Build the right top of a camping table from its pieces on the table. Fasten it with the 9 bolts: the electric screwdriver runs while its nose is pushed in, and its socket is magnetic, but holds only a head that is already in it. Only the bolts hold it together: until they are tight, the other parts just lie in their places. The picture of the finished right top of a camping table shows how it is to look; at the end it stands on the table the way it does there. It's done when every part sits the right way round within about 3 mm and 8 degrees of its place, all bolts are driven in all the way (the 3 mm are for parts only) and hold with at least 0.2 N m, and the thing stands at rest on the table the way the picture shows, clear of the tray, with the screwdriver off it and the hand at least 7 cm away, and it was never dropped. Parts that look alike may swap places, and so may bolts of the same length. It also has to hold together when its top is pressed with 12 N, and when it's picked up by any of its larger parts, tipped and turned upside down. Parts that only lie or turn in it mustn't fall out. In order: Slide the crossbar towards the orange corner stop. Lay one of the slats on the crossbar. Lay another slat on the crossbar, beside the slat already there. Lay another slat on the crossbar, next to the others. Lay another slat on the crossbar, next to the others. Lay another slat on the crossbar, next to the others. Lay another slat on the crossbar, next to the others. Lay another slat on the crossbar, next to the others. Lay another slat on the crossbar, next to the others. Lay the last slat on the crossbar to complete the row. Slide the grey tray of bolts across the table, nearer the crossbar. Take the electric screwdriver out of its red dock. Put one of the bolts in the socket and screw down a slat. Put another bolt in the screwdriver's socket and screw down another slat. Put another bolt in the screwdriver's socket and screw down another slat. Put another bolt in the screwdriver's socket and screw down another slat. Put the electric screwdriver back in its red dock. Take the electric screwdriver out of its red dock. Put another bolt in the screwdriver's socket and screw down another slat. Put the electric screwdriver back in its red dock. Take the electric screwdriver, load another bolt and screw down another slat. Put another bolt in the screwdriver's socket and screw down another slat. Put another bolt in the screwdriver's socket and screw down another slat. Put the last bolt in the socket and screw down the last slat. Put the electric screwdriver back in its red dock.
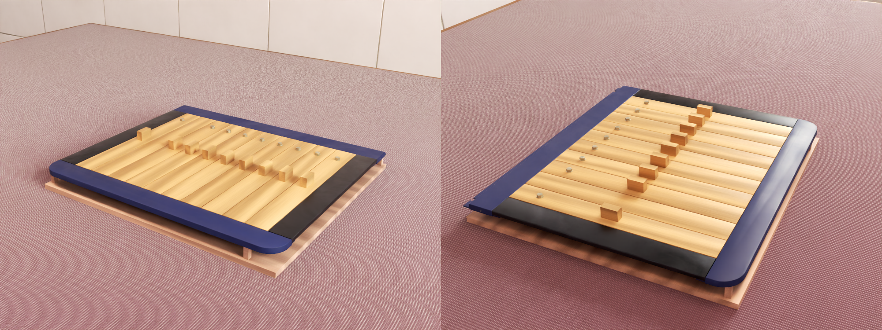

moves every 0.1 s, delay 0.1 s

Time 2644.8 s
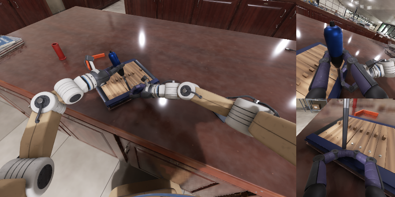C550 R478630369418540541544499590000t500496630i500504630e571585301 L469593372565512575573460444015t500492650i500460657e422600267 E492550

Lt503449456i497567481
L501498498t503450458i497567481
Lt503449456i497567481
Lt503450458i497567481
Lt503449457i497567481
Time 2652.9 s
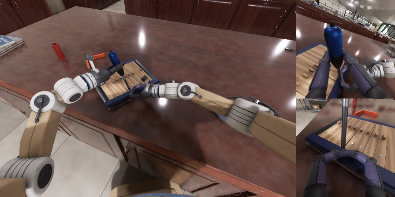C550 R478630369418540541544499590000t500497629i500504630e571585301 L469593372565512575573460444014t500491650i500461657e422600267 E492550

Ri500485489 Lt503451459i497567481
Lt503450458i497567481
Lt503451459i497567481
Ri500484489 Lt503450458i497567481
Lt503451459i497567481
Lt503450458i497567481
Ri500485489 Lt503451459i497567481
Lt503450458i497567481
Lt503451459i497567481
Ri500484489 Lt503450458i497567481
Lt503451459i497567481
Lt503450458i497567481
Ri500485489 Lt503451459i497567481
Lt503450458i497567481
Lt503451459i497567481
Ri500484489 Lt503450458i497567481
Lt503451459i497567481
Lt503450458i497567481
Ri500485489 Lt503451459i497567481
Lt503450458i497567481
Lt503451459i497567481
Ri500484489 Lt503450458i497567481
Lt503451459i497567481
Lt503450458i497567481
Ri500485489 Lt503451459i497567481
Lt503450458i497567481
Lt503451459i497567481
Ri500484489 Lt503450458i497567481
Lt503451459i497567481
Lt503450458i497567481
Ri500485489 Lt503451459i497567481
Lt503450458i497567481
Lt503451459i497567481
Ri500484489 Lt503450458i497567481
Lt503451459i497567481
Lt503450458i497567481
Ri500485489 L499496499t503451459i497567481
L499495499t503450458i497567481
L499494499t503451459i497567481
Ri500484489 L499495499t503450458i497567481
L499495499t503451459i497567481
L499496499t503450458i497567481
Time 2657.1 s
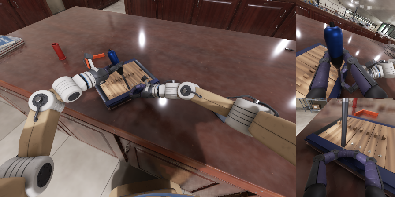C550 R478630369418540541544499590000t500497629i500504630e571585301 L469591372565512575573460444014t500491650i500461657e421600267 E492550

Ri500485489 Lt503451459i497567481
Lt503450458i497567481
Lt503451459i497567481
Ri500484489 Lt503450458i497567481
Lt503451459i497567481
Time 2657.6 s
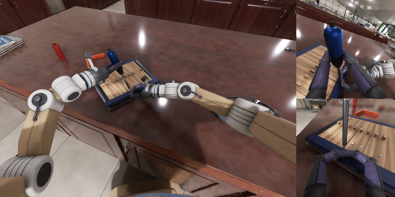C550 R478630369418540541544499590000t500497629i500504630e571585301 L468591372565512575573460444014t500491650i500461657e421600268 E492550

Lt503450458i497567481
Ri500485489 Lt503451459i497567481
Lt503450458i497567481
Lt503451459i497567481
Ri500484489 Lt503450458i497567481
Lt503451459i497567481
Lt503450458i497567481
Ri500485489 Lt503451459i497567481
Lt503450458i497567481
Lt503451459i497567481
Ri500484489 Lt503450458i497567481
Lt503451459i497567481
Lt503450458i497567481
Rt500508494i500486490 Lt503451459i497567481
Rt500501497i500494494 Lt503450458i497567481
Rt500492500i500505499 Lt503451459i497567481
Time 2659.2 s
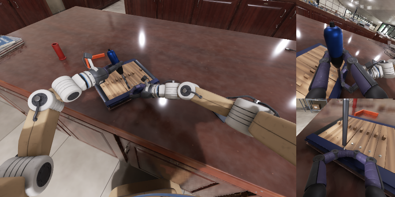C550 R478630369418540541544499590000t500497629i500504630e571585301 L468591372565512575573460444014t500491650i500461657e421600268 E492550

Rt500488502i500511501 L500497499t503450458i497567481
Lt503451459i497567481
Rt500495501i500507501 Lt503450458i497567481
Lt503451459i497567481
Lt503450458i497567481
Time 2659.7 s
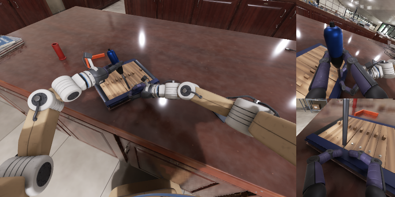C550 R478630369418540541544499590013t500485630i500514631e571585301 L468591372565512575573460444014t500491650i500461657e421600268 E492550

Lt503451459i497567481
L499497499t503450458i497567481
L498496500500499500500t503451459i497567481
L497494500501499501500t503450458i497567481
L498493500501498502500t503451459i497567481
L499493500501497503500t503450458i497567481
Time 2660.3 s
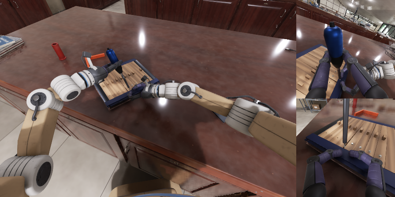C550 R478630369418540541544499590014t500484630i500515631e571585301 L467589373563512576574461445014t500491650i500461657e421599268 E492550

R500497498 L501494499501495505500t503451459i497567481
R500497498501500501500 L503494498502492508500t503450458i497567481
R500497499 L505495498503490509500t503451459i497567481
R500497499 L507497498503489510500t503450458i497567481
L508499498502489510500t503451459i497567481
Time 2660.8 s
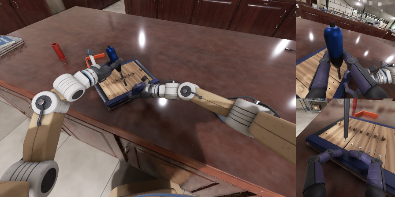C550 R478629369418539541544499590014t500484630i500515631e571586301 L468588373552517584584472454014t500491650i500461657e424602265 E492550

L508500498503489510500t503450458i497567481
L509501498503489510500t503451459i497567481
L507502499502490510500t503450458i497567481
L505502500502491509500t503451459i497567481
L503503500502493507500t503450458i497567481
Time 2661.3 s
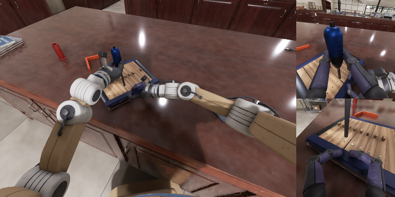C550 R478629369418539541544499590014t500484630i500515631e571585301 L472589373531521593595490471014t500491650i500461657e433605261 E492550

L501503500501495505500t503451459i497567481
L500502500501497503500t503450458i497567481
Lt503451459i497567481
Lt503450458i497567481
Lt503451459i497567481
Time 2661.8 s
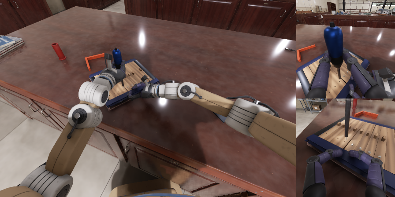C550 R478629369418539541544499590014t500484630i500515631e571585301 L472591373525521595597495475014t500491650i500461657e434605261 E492550

Lt503450458i497567481
Lt503451459i497567481
Lt503450458i497567481
Lt503451459i497567481e491497506
Lt503450458i497567481e479495510
Lt503451459i497567481e472492513
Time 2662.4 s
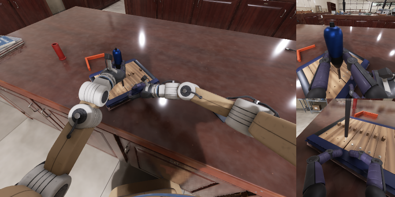C550 R477629369418539541544499590014t500484630i500515631e571585301 L472591373525521595597495475014t500491650i500461657e433604261 E492550

Lt503450458i497567481e471489515
L499498499t503451459i497567481e476489513
Lt503450458i497567481
Lt503451459i497567481
Lt503450458i497567481
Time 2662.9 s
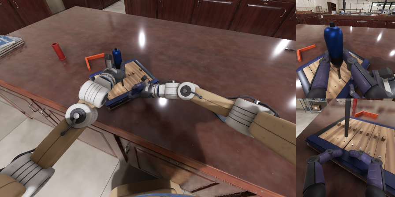C550 R478629369418539541544499590014t500484630i500515631e571585301 L472591373525521595597495476014t500491650i500461657e421601266 E492550

Lt503451459i497567481
Lt503450458i497567481
Lt503451459i497567481
Lt503450458i497567481
Lt503451459i497567481
Lt503450458i497567481
Lt503451459i497567481
Lt503450458i497567481
Lt503451459i497567481
Lt503450458i497567481
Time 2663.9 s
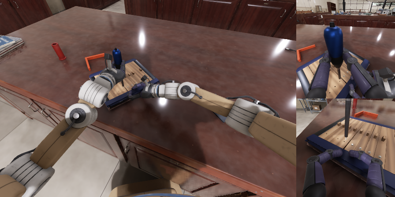C550 R478629369418539541544499590014t500484630i500515631e571585301 L472591373525521595597495475014t500491650i500461657e421601266 E492550

Lt503451459i497567481
Lt503450458i497567481
Lt503451459i497567481
Lt503450458i497567481
Lt503451459i497567481
Lt503450458i497567481
Lt503451459i497567481
Lt503450458i497567481
Lt503451459i497567481
Lt503450458i497567481
Lt503451459i497567481
Lt503450458i497567481
Lt503451459i497567481
Lt503450458i497567481
Lt503451459i497567481
Lt503450458i497567481
Lt503451459i497567481
Lt503450458i497567481
Lt503451459i497567481
Lt503450458i497567481
Lt503451459i497567481
Lt503450458i497567481
Lt503451459i497567481
Lt503450458i497567481
Lt503451459i497567481
Lt503450458i497567481
Lt503451459i497567481
Lt503450458i497567481
Lt503451459i497567481
L499498497t503450458i497567481
L498498496t503451459i497567481
L498499496t503450458i497567481
L499500497t503451459i497567481
L500502498t503450458i497567481
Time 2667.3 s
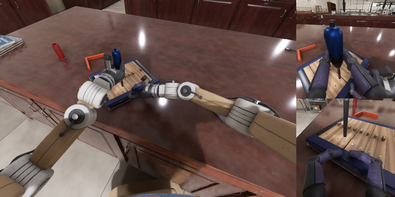C550 R478629369418539541544499590014t500484630i500515631e571585301 L471591373525521595597495475014t500491650i500461657e421601266 E492550

L500503498t503451459i497567481
L500503499t503450458i497567481
L500501499t503451459i497567481
L500500499t503450458i497567481
L500500498t503451459i497567481
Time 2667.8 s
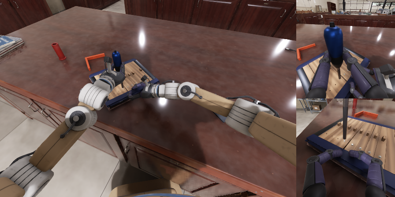C550 R478629369418539541544499590014t500484630i500515631e571585301 L471593372525521595597495475014t500491650i500461657e421602265 E492550

L500501499t503450458i497567481
L501501499t503451459i497567481
Lt503450458i497567481
L501498499t503451459i497567481
Lt503450458i497567481
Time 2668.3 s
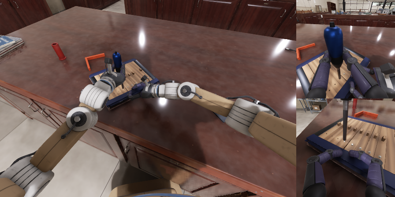C550 R478629369418539541544499590014t500484630i500515631e571585301 L472594373525521595597495475014t500491650i500461657e421602265 E492550

L500499499t503451459i497567481
L500500499t503450458i497567481
Lt503451459i497567481
L500499499t503450458i497567481
Lt503451459i497567481
Lt503450458i497567481
Lt503451459i497567481
Lt503450458i497567481
Lt503451459i497567481
Lt503450458i497567481
Lt503451459i497567481
Lt503450458i497567481
Lt503451459i497567481
Lt503450458i497567481
Lt503451459i497567481
Lt503450458i497567481
L500499499t503451459i497567481
L500502499t503450458i497567481
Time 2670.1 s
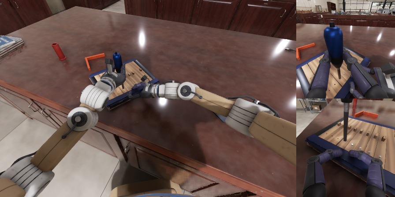C550 R478629369418539541544499590014t500484630i500515631e571585301 L472595373525521595597495475014t500491650i500461657e421602265 E492550

L500504499t503451459i497567481
L500506498t503450458i497567481
L500505498t503451459i497567481
L500505499t503450458i497567481
Lt503451459i497567481
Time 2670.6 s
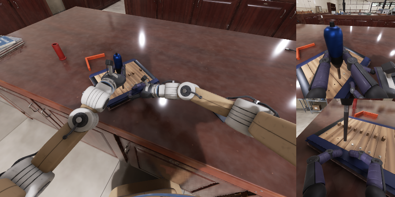C550 R478629370418539541544499590014t500484630i500515631e570585301 L472596373525520595597496475014t500491650i500461657e421602265 E492550

Lt503450458i497567481
Lt503451459i497567481
L499504498t503450458i497567481
Lt503451459i497567481
Lt503450458i497567481
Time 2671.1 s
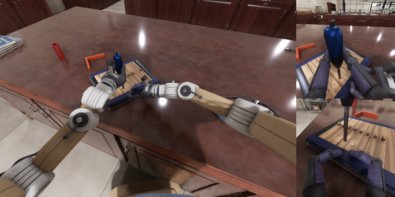C550 R477629370418539541544499590014t500484630i500515631e570585301 L472596373525520595597496475014t500491650i500461657e421602265 E492550

L500504499t503451459i497567481
Lt503450458i497567481
Lt503451459i497567481
L499504498t503450458i497567481
Lt503451459i497567481
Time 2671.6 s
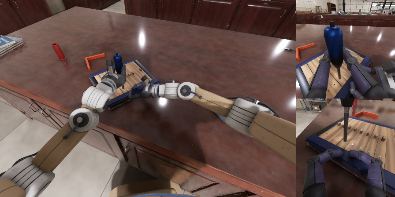C550 R477629370418539541544499590014t500484630i500515631e570585301 L472596373525520595597496475014t500491650i500461657e421602265 E492550

Lt503450458i497567481
L500505499t503451459i497567481
L500504499t503450458i497567481
Lt503451459i497567481
L499504498t503450458i497567481
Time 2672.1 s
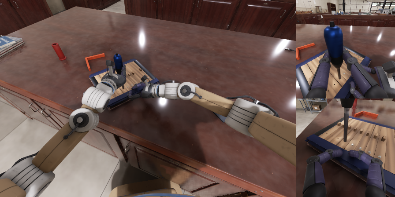C550 R478629370418539541544499590014t500484630i500515631e570585301 L472597373525520595597496475014t500491650i500461657e421602265 E492550

Lt503451459i497567481
Lt503450458i497567481
L500504498499501500500t503451459i497567481
Lt503450458i497567481
L499503499t503451459i497567481
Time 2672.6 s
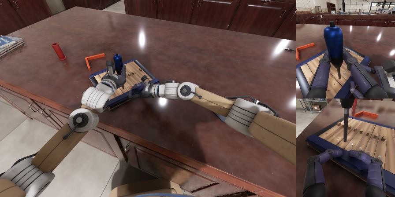C550 R477629370418539541544499590014t500484630i500515631e570585301 L472597373526520595597496475014t500491650i500461657e421602264 E492550

L499503499t503450458i497567481
L499504499t503451459i497567481
Lt503450458i497567481
Lt503451459i497567481
Lt503450458i497567481
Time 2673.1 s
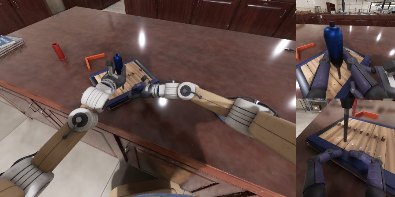C550 R477629370418539541544499590014t500484630i500515631e570585301 L472597373526520594597496474014t500491650i500461657e421602264 E492550

L500504498t503451459i497567481
Lt503450458i497567481
Lt503451459i497567481
Lt503450458i497567481
Lt503451459i497567481
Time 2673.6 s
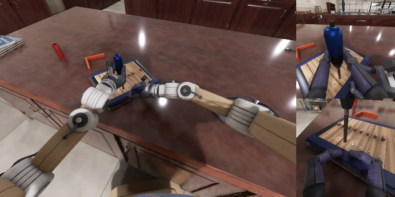C550 R478629370418539541544499590014t500484630i500515631e570585301 L472597373525520595597496475014t500492650i500462657e421602264 E492550

L500504498t503449457i497566481
Lt503450459i497566481
Lt503450457i497566481
L500504499t503450459i497566481
Lt503450457i497566481
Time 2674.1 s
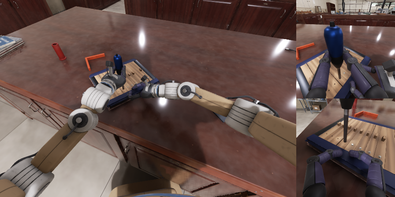C550 R478629370418539541544499590014t500484630i500515631e570585301 L472597373526520595597496474014t500492650i500461657e421602264 E492550

Lt503451459i497566482
Lt503450457i497565482
Lt503451459i497566482
Lt503450458i497566482
Lt503451459i497566482
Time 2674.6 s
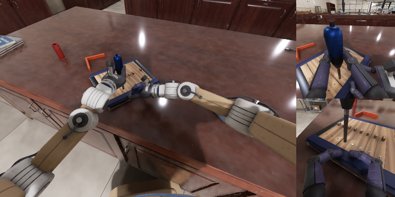C550 R478629370418539541544499590014t500484630i500515631e570585301 L472597373526520595597496474014t500491650i500460657e421602264 E492550

Lt503450458i497566482e560516474
Lt503451459i497566482
L498507497499500499500t503450457i497566482
Lt503451459i497566481
Lt503450457i497566481
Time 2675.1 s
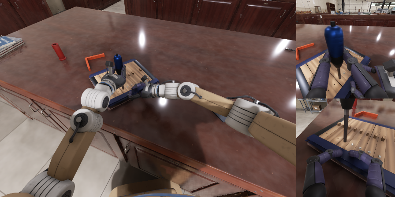C550 R477629370418539541544499590014t500484630i500515631e570585301 L472597373526520594596496474015t500492650i500461657e436606258 E492550

Lt503451459i497566481
Lt503450458i497566482
Lt503451459i497566482
Lt503450458i497566482
Lt503451459i497566482
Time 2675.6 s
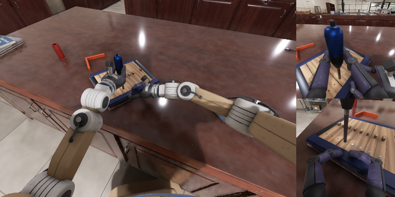C550 R477629370418539541544499590014t500484630i500515631e570585301 L472597373527520594596496474015t500492650i500461657e436606258 E492550

Lt503450457i497566482
Lt503451459i497566482
Lt503450458i497566482
L499502498t503451459i497566482
L499499498t503450458i497566481
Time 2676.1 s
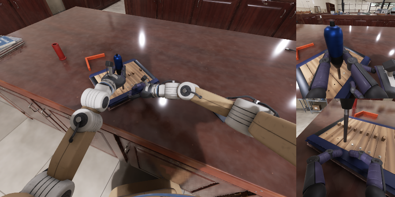C550 R477629370418539541544499590014t500484630i500515631e570585301 L472597373527520594596496474015t500492650i500460657e436606258 E492550

L499496498t503451459i497566481
R500498499 L500493499t503450457i497566481
R500497499 L500492499t503450459i497565482
R500495498 L500489499t503450457i497565482
R500494498 L500489498t503450459i497565482
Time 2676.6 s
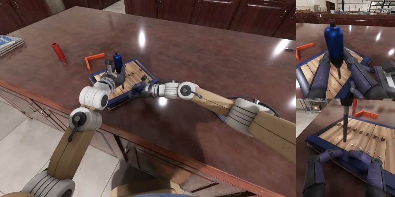C550 R478628369418539541544499590014t500484630i500515631e571585301 L472595373527521594596495474014t500492650i500462657e436606258 E492550

L501493498t503450457i497565482
R500497499 Lt503450459i497565482
L500497499t503450457i497565482
Lt503450459i497565482
Lt503450457i497565482
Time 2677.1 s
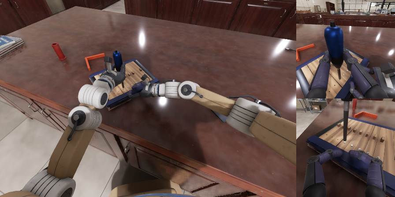C550 R478628369418539541544499590014t500484630i500515631e571585301 L472593373527520594596495474014t500492650i500461657e436606258 E492550

Lt503450459i497565482
Lt503450457i497565482
Lt503450459i497565483
Lt503450457i497564483
Lt503451459i497565483
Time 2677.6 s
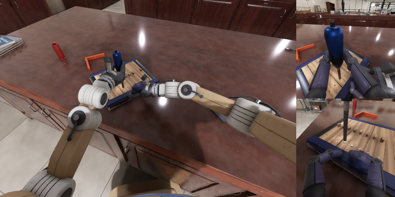C550 R478628369418539541544499590014t500484630i500515631e571585301 L472593373527520594596495474015t500492650i500460657e436606258 E492550

Lt503450457i497566483
Lt503451459i497566482
Lt503451458i497567482
Lt503451459i497567482
Lt503451458i497567482
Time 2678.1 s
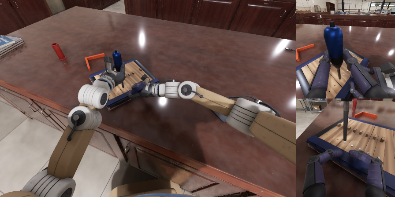C550 R478628369418539541544499590014t500484630i500515631e571585301 L472593373527520594596495474015t500491650i500460657e436606258 E492550

Lt503451459i497567482
Lt503450458i497567481
Lt503451459i497567481
Lt503450458i497567481
Lt503450459i497566481
Lt503450457i497566481
Lt503450459i497565481
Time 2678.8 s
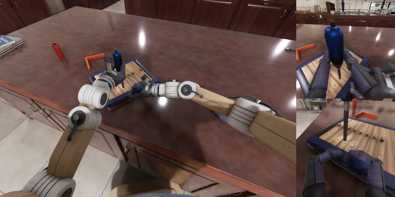C550 R478628369418539541544499590014t500484630i500515631e571585301 L472593373527520594596495474014t500492650i500462657e436606258 E492550

Lt503450457i497565481
Lt503450459i497565482
Lt503450457i497565482
Lt503450459i497565482
Lt503450457i497565482
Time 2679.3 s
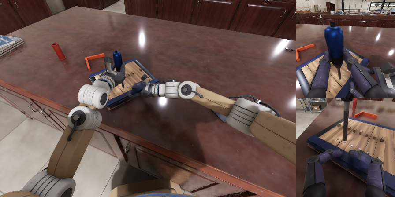C550 R478628369418539541544499590014t500484630i500515631e571585301 L472593373527520594596495474014t500492650i500461657e436606258 E492550

Lt503450459i497565482
Lt503450457i497565482
Lt503451459i497565482
Lt503450457i497565482
Lt503451459i497565482
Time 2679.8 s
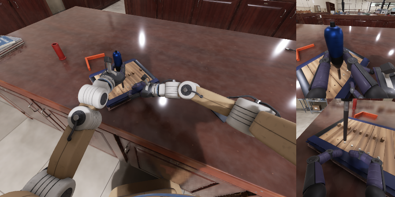C550 R478628369418539541544499590014t500484630i500515631e571585301 L472593373527520594596495474014t500492650i500461657e436606258 E492550

Lt503450458i497565482
Lt503451459i497565482
Lt503450458i497565482
Lt503451459i497565482
Lt503450457i497565482
Lt503451459i497565483
